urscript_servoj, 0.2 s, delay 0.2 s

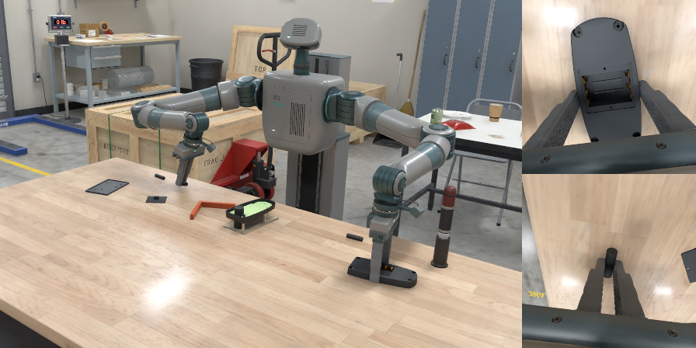R joints 72 46 -80 134 -103 115 -5, 437 -278 27, 0 -32 -95, 100 1 0, 14. L joints 83 67 -90 74 -91 84 -74, 604 618 18, 0 0 -100, 99 16 0, 89. Torso joints 581. Camera 1917 1130 730, -78 -54 -31, -58 81 3
servoj([1.2562, 0.8112, -1.3942, 2.3318, -1.7960, 2.0027, -0.0937]) # right
rq_move(227) # right
servoj([1.4571, 1.1770, -1.5626, 1.2887, -1.5867, 1.4637, -1.2947]) # left
rq_move(78) # left
set_torso([0.581])

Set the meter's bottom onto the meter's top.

servoj([1.3663, 0.7107, -1.6142, 2.2964, -1.7960, 2.0333, 0.0190]) # right
rq_move(240) # right
rq_move(96) # left
